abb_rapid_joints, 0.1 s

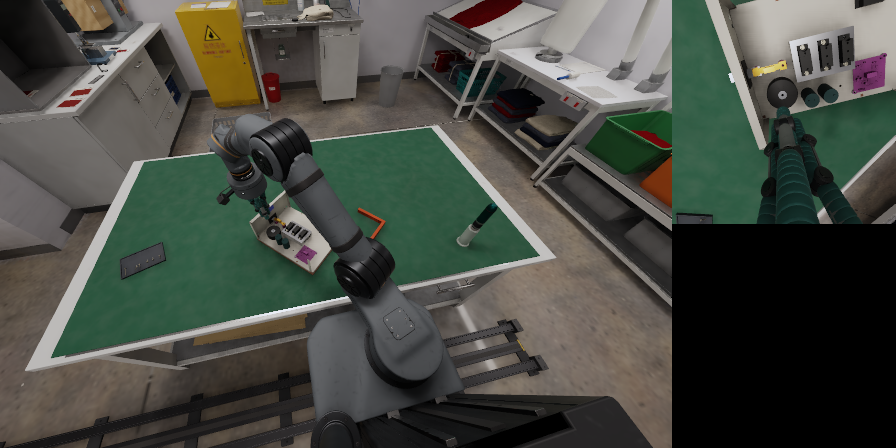R joints -17 -20 39 79 -25 72 36, 567 288 148, 5 -6 -100, -28 -96 4, 9. Torso joints 706. Base. Camera 12 152 771, 58 -13 -80, -22 -98 0
MoveAbsJ [-17.2,-20.1,39.4,79.2,-25.3,72.0,35.7], vmax, fine, tool0;
g_MoveTo 8.6;
Set_torso [706.0];
Set_base [0.0,0.0,0.0];

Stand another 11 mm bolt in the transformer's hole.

MoveAbsJ [-21.5,-23.0,40.6,86.7,-39.2,64.3,55.8], vmax, fine, tool0;
g_MoveTo 6.7;
